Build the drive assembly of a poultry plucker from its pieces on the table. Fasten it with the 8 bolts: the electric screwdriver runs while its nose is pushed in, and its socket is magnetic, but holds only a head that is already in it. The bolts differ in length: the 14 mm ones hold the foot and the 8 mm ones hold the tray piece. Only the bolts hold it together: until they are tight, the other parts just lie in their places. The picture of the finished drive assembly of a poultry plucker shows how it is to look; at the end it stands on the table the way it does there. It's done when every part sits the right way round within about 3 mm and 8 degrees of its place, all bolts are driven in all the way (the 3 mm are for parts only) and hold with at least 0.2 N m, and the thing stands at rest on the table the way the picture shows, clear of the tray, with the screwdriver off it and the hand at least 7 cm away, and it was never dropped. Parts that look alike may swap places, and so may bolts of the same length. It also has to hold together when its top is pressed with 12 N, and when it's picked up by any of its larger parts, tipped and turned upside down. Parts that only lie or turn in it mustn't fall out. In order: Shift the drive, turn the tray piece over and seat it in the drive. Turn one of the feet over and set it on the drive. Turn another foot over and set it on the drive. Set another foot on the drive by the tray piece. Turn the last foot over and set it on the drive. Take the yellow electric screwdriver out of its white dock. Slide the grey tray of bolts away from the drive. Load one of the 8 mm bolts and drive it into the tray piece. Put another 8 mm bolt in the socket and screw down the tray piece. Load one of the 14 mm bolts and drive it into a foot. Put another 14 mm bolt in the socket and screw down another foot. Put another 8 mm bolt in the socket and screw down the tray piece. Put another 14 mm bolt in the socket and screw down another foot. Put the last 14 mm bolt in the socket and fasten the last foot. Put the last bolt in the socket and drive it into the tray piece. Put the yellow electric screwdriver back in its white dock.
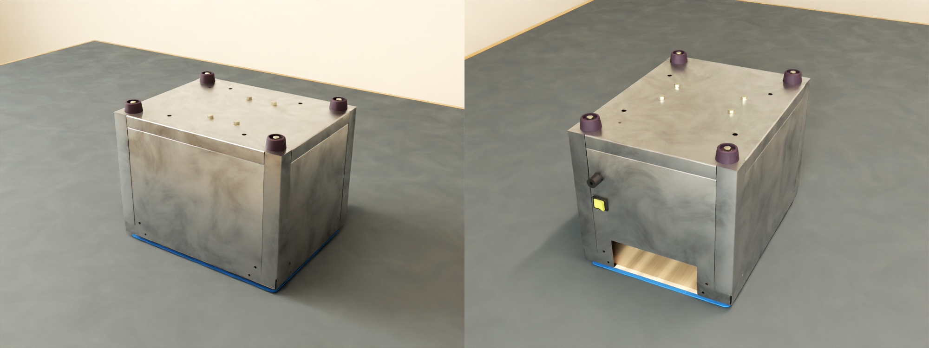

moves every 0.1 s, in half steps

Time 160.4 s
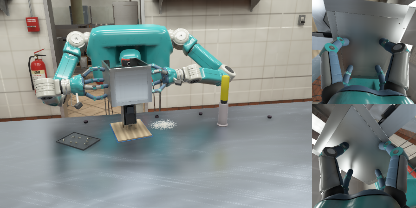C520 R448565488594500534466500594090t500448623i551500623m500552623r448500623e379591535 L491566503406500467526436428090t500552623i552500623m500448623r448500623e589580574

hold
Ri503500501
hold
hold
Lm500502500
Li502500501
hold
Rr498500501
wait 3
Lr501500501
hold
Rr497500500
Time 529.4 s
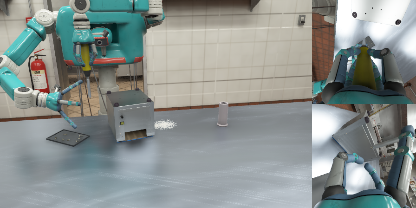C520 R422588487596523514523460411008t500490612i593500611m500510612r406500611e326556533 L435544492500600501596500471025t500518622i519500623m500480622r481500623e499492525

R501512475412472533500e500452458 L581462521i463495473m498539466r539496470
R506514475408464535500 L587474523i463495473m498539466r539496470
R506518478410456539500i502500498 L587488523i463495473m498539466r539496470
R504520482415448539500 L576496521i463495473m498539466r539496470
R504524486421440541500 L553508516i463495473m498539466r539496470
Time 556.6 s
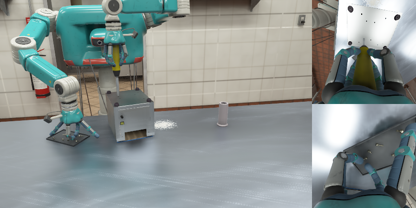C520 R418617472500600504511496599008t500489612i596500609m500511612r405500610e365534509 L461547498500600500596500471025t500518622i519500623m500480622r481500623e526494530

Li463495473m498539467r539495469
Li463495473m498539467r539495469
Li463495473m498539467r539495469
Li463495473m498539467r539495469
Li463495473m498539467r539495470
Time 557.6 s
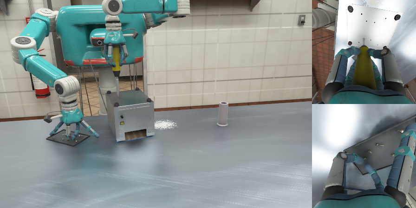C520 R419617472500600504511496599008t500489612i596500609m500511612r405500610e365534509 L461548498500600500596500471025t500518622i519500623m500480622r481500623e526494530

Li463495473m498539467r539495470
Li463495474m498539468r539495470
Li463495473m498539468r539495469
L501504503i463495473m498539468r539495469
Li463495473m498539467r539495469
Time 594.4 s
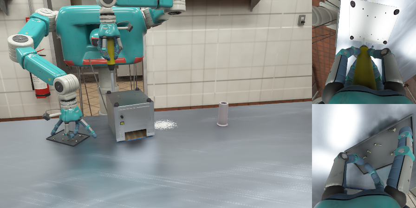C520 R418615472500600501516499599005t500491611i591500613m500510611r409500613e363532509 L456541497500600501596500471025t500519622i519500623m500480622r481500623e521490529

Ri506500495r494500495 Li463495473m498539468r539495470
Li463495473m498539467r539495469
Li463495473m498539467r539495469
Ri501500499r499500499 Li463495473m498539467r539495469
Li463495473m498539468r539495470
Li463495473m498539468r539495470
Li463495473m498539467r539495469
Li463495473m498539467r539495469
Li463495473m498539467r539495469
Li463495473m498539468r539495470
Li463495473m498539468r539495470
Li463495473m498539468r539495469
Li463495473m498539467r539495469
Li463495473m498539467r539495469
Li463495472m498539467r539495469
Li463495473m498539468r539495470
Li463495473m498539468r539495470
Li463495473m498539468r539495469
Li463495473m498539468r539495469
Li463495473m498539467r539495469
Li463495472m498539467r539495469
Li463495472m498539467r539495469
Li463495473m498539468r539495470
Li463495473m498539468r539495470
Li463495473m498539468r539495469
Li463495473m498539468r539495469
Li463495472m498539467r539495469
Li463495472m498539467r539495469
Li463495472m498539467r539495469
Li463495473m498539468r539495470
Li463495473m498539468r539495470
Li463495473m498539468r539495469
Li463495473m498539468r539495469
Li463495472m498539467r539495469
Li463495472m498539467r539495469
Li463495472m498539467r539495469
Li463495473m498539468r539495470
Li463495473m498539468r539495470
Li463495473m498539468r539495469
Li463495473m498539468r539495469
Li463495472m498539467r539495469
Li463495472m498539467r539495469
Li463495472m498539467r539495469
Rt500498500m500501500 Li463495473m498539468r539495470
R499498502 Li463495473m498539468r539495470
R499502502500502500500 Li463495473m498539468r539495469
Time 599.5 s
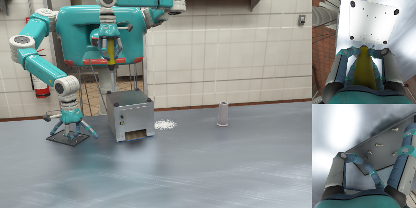C520 R418616471499600501518499598008t500489611i596500609m500510611r404500609e364533509 L456541497500600501596500471025t500519622i519500623m500480622r481500623e521490529

Li463495473m498539468r539495470
Li463495473m498539468r539495470
Li463495473m498539468r539495469
Li463495473m498539468r539495469
Li463495473m498539468r539495469
Li463495472m498539467r539495469
Li463495472m498539467r539495469
Li463495472m498539467r539495469
Li463495472m498539467r539495469
Li463495472m498539467r539495469
Li463495473m498539468r539495470
Li463495473m498539468r539495470
Li463495473m498539468r539495469
Li463495473m498539468r539495469
Li463495473m498539468r539495469
Li463495472m498539467r539495469
Li463495472m498539467r539495469
Li463495472m498539467r539495469
Li463495472m498539467r539495469
Li463495472m498539467r539495469
Li463495472m498539467r539495469
Li463495472m498539467r539495469
Li463495472m498539467r539495469
Li463495472m498539467r539495469
Li463495472m498539467r539495469
Li463495472m498539467r539495469
Li463495472m498539467r539495469
Li463495472m498539467r539495469
Li463495472m498539467r539495469
Li463495472m498539467r539495469
Li463495472m498539467r539495469
Li463495472m498539467r539495469
Li463495472m498539467r539495469
Li463495472m498539467r539495469
Li463495472m498539467r539495469
Li463495472m498539467r539495469
Li463495472m498539467r539495469
R500502504 Li463495473m498539468r539495469
R500510504 Li463495473m498539468r539495469
R500512504 Li463495472m498539467r539495469
R498512503 Li463495472m498539467r539495469
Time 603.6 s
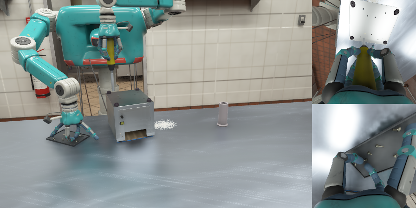C520 R418619472500600501518499598008t500489611i596500609m500510611r404500609e364534509 L456541497500600501596500471025t500519622i519500623m500480622r481500623e521490529

R499508502 Li463495472m498539467r539495469
R499504502 Li463495472m498539467r539495469
R499500502 Li463495472m498539468r539495469
R499500502 Li463495472m498539468r539495469
Rm500501500 Li463495472m498539467r539495469
Li463495472m498539467r539495469
Li463495472m498539467r539495469
Li463495472m498539468r539495469
Li463495472m498539468r539495469
Li463495472m498539467r539495469
Rm500501501 Li463495472m498539467r539495469
Li463495472m498539467r539495469
Rt500499501 Li463495472m498539468r539495469
Li463495472m498539468r539495469
Li463495472m498539467r539495469
Li463495472m498539467r539495469
Li463495472m498539467r539495469
Li463495472m498539468r539495469
Rt500499502 Li463495472m498539468r539495469
Rm500502502 Li463495472m498539467r539495469
Li463495472m498539467r539495469
Li463495472m498539467r539495469
Rt500498501 Li463495472m498539468r539495469
Rm500501501 Li463495472m498539468r539495469
Li463495472m498539467r539495469
Li463495472m498539467r539495469
Li463495472m498539467r539495469
Rt500504501m500496501 Li463495472m498539468r539495469
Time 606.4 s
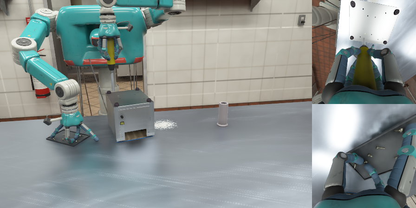C520 R418620471500600501518499598008t500489611i596500609m500511611r404500609e365535510 L456541497500600501596500471025t500519622i519500623m500480622r481500623e521490529

R499502502t500505500m500495500 Li463495472m498539468r539495469
Rm500495500 Li463495472m498539467r539495469
Rt500505500m500495500 Li463495472m498539467r539495469
Rt500502499m500497498 Li463495473m498539468r539495469
Rt500503498i498500502m500495497r503500503 Li463495472m498539468r539495469
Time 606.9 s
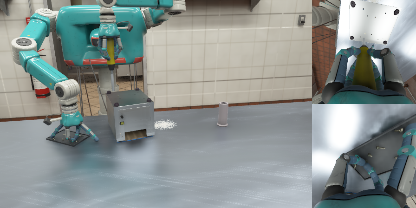C520 R418620471500600501518499598000t500495611i596500609m500506611r404500609e365535510 L456541497500600501596500471025t500519622i519500623m500480622r481500623e521490529

R500500504i497500503m500495496r504500503 Li463495473m498539468r539495469
R498490503t500502498i496500503r505500504 Li463495472m498539467r539495469
R499480502i495500504r504500503 Li463495472m498539467r539495469
R500472500t500504497i495500504m500494495r505500503 Li463495473m498539468r539495469
R501474503i495500504m500493495r505500503 Li463495472m498539468r539495469
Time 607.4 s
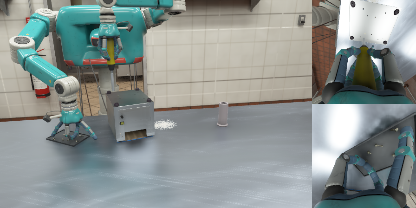C520 R418617472499600501518499598000t500494611i591500613m500506611r410500613e364534509 L456541497500600501596500471025t500519622i519500623m500480622r481500623e521490529

R501484503t500505496i494500504m500492494r505500503 Li463495473m498539468r539495469
Rm500491494r503500502 Li463495472m498539467r539495469
Rt500506496i496500502m500491493 Li463495472m498539467r539495469
Rt500507495i495500503m500490492r503500502 Li463495473m498539468r539495469
Ri495500503m500489491r504500502 Li463495472m498539468r539495469
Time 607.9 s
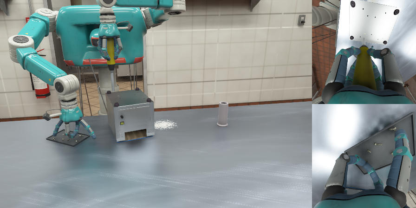C520 R418615472499600501518499598000t500495611i583500618m500506611r416500617e363533509 L456541497500600501596500471025t500519622i519500623m500480622r481500623e521490529

Rt500508494i495500503m500488491r504500503 Li463495473m498539468r539495469
Ri495500502m500488490r504500502 Li463495472m498539467r539495469
Ri496500502r504500502 Li463495472m498539467r539495469
Ri497500502r505500503 Li463495473m498539468r539495469
Ri498500501 Li463495472m498539468r539495469
Rr503500502 Li463495473m498539468r539495469
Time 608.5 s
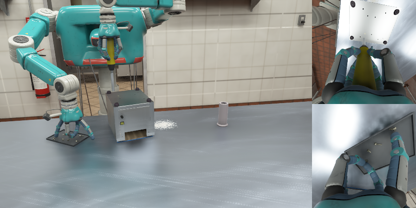C520 R418615472499600501518499598000t500495611i577500622m500506611r422500621e363533509 L456541497500600501596500471025t500519622i519500623m500480622r481500623e521490529

Rr503500501 Li463495472m498539467r539495469
Li463495473m498539468r539495469
Li463495472m498539468r539495469
Li463495473m498539468r539495469
Li463495473m498539468r539495469
Li463495473m498539468r539495469
Li463495473m498539468r539495469
Li463495473m498539468r539495469
Li463495473m498539468r539495469
Li463495473m498539468r539495469
Li463495473m498539468r539495469
Li463495473m498539468r539495469
Li463495473m498539468r539495469
Li463495473m498539468r539495469
Li463495473m498539468r539495469
Li463495473m498539468r539495469
Li463495473m498539468r539495469
Li463495473m498539468r539495469
Li463495473m498539468r539495469
Li463495473m498539468r539495469
Li463495473m498539468r539495469
Li463495473m498539468r539495469
Li463495473m498539468r539495469
Li462495473m498539468r539495469
Li462495473m498539468r539495469
Li462495473m498539468r539495469
Li462495472m498539467r539495469
Li462495472m498539467r539495469
Li462495472m498539468r539495469
Li462495472m498539468r539495469
Li462495472m498539468r539495469
Li462495472m498539467r539495469
R499496502 Li462495472m498539467r539495469
R499490502499506497500 Li462495472m498539468r539495469
R501482503501512494500 Li462495472m498539468r539495469
R500472507505528484500 Li462495472m498539468r539495469
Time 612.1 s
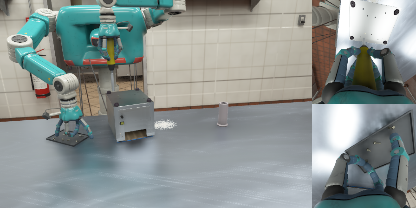C520 R418614472502600501522499598000t500495611i576500622m500506611r425500622e361532509 L456541497500600501596500471025t500519622i519500623m500480622r481500623e521490529

R501468510510546476500 Li462495472m498539468r539495469
R502466513515562467500e436500505 Li462495472m498539468r539495469
R502466515521570461500 Li462495472m498539468r539495469
R502468515528572461500 Li462495472m498539468r539495469
R503468514533572462500 Li462495472m498539468r539495469
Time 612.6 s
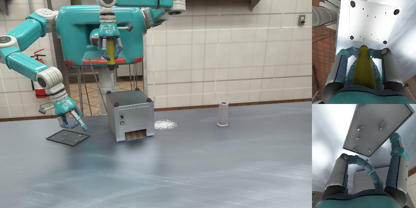C520 R420606474530595506562475574000t500495611i576500622m500506611r425500622e345534511 L456541497500600501596501471025t500519622i519500623m500480622r481500623e521490529

R503466514540570461500e443520524 Li462495472m498539468r539495469
R503466514546566463500 Li462495471m498539467r539495469
R503466514550562465500 Li462495471m498539467r539495469
R504468516554558465500 Li462495472m498539468r539495469
R506468518559552466500 Li462495472m498539468r539495469
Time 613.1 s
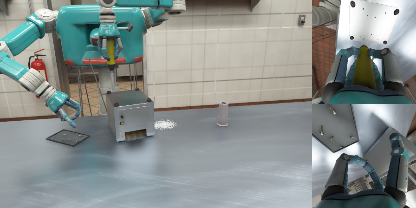C520 R422597478569572512572431501000t500495611i576500622m500506611r425500622e332540518 L456541497500600501596500471025t500519622i519500623m500480622r481500623e521490529

R506468518564548464500 Li462495472m498539468r539495469
R507472519568544466500 Li462495471m498539467r539495469
R510478522571538468500e488540530 Li462495471m498539467r539495469
R514484527574532468500 Li462495472m498539468r539495469
R514488530575528469500 Li462495471m498539468r539495469
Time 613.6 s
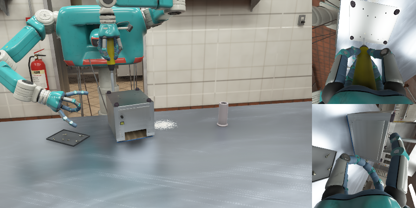C520 R425590483592537515537437432000t500495611i576500622m500506611r425500622e328551527 L456541497500600501596500471025t500519622i519500623m500480622r481500623e521490529

R513488532575522469500 Li462495472m498539468r539495469
R511490528569516472500m500487490 Li462495471m498539467r539495469
R510492522553510478500e517540534 Li462495471m498539467r539495469
R507492516534506486500 Li462495471m498539468r539495469
R504494509517502492500 Li462495471m498539468r539495469
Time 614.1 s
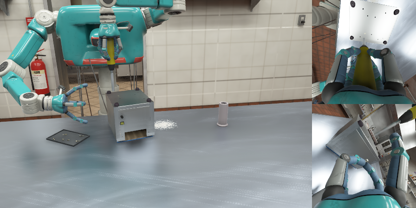C520 R428587490599507514515478404000t500495611i576500622m500505611r425500622e331562536 L456541497500600501596500471025t500519622i519500623m500480622r481500623e521490529

Re507510507 Li462495471m498539468r539495469
Li462495471m498539467r539495469
Rt500508493 Li462495471m498539467r539495469
Li462495471m498539468r539495469
Li462495471m498539468r539495469
Li462495471m498539468r539495469
Li462495471m498539468r539495469
Li462495471m498539468r539495469
Li462495471m498539468r539495469
Li462495471m498539468r539495469
Li462495471m498539468r539495469
Li462495471m498539468r539495469
Li462495471m498539468r539495469
Li462495471m498539468r539495469
Li462495471m498539468r539495469
Li462495471m498539468r539495469
Li462495471m498539468r539495469
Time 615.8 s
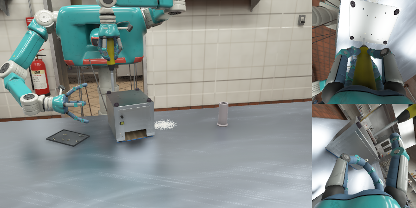C520 R428587490599505514515480403000t500495611i576500622m500505611r425500622e332564537 L456541497500600501596500471025t500519622i519500623m500480622r481500623e521490529

Li462495471m498539468r539495469
Li462495471m498539468r539495469
Li462495471m498539468r539495469
Li462495471m498539468r539495469
Li462495471m498539468r539495469
Li462495471m498539468r539495469
Li462495471m498539468r539495469
Li462495471m498539468r539495469
Li462495471m498539468r539495469
Li462495471m498539468r539495469
Li462495471m498539468r539495469
Li462495471m498539468r539495469
Li462495471m498539468r539495469
Li462495471m498539468r539495469
Li462495471m498539468r539496469
Li462495471m498539468r539496469
L493494500500506500500i462495471m498539468r539496469
L483492497500514500500i462495471m498539468r539496469
L470490491500526500500i462495471m498539468r539496469
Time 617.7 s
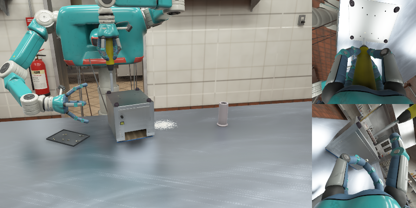C520 R428587490599505514515480403000t500495611i576500622m500505611r425500622e332564537 L455541496500600501594501466025t500519622i519500623m500480622r481500623e519490529

L457490483498538499500i462495471m498539468r539496469
L447492479497546501500i462495471m498539468r539496469
L444494480499546502500i462495471m498539468r539496469
L442500483500536500500i462495471m498539468r539496469
L440508487500524500500i462495471m498539468r539496469
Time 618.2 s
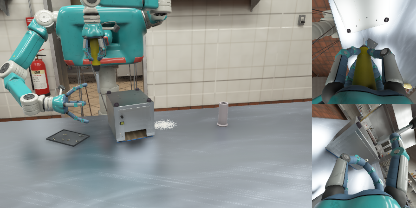C520 R428587490599505514515480403000t500495611i576500622m500505611r425500622e332564537 L441541491500600501575501434025t500519622i519500623m500480622r481500623e504491526

L442514495500514500500i462495471m498539468r539496469
L449516499i462495471m498539468r539496469
L461514502i462495471m498539468r539496469
L474512505i462495471m498539468r539496469
L485508505i462495471m498539468r539496469
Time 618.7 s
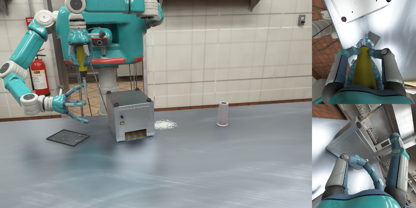C520 R428587490599505514515480403000t500495611i576500622m500505611r425500622e332564537 L429546490500600501571501430025t500519622i519500623m500480622r481500623e492494525

L491504504i462495471m498539468r539496469
L495500504i462495471m498539468r539496469
Li462495471m498539468r539496469
Li462495471m498539468r539496469
R501494503 Li462495471m498539468r539496469
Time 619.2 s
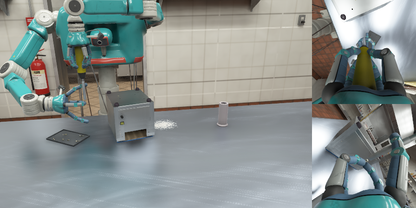C520 R428587490599505514515480403000t500495611i576500622m500505611r425500622e332564537 L428547490500600501571501430025t500519622i519500623m500480622r481500623e491495525

L499494502i462495471m498539468r539496469
R499496502 Li462495471m498539468r539496469
Li462495471m498539468r539496469
Li462495471m498539468r539496469
Li462495471m498539468r539496469
Li462495471m498539468r539496469
Li462495471m498539468r539496469
Li462495471m498539468r539496469
Li462495471m498539468r539496469
Li462495471m498539468r539496469
Li462495471m498539468r539496469
Li462495471m498539468r539496469
Li462495471m498539468r539496469
Li462495471m498539468r539496469
Li462495471m498539468r539496469
Li462495471m498539468r539496469
Li462495471m498539468r539496469
Li462495471m498539468r539496469
Li462495471m498539468r539496469
Li462495471m498539468r539496469
Li462495471m498539468r539496469
Li462495471m498539468r539496469
Li462495471m498539468r539496469
Li462495471m498539468r539496469
Li462495471m498539468r539496469
Li462495470m498539468r539496469
Li462495470m498539468r539496469
Li462495470m498539468r539496469
Li462495471m498539468r539496470
Li462495471m498539468r539496470
Li462495471m498539468r539496469
Li462495471m498539468r539496469
Li462495471m498539468r539496469
Li462495470m498539468r539496469
Li462495470m498539468r539496469
Li462495470m498539468r539496469
Li462495470m498539468r539496469
Li462495470m498539468r539496469
Li462496470m498539468r539496469
Li462496470m498539468r539496469
Li462496470m498539468r539496469
Li462496470m498539468r539496469
Li462496470m498539468r539496469
Li462496470m498539468r539496469
Li462496470m498539468r539496469
Li462496470m498539468r539496469
Li462496470m498539468r539496469
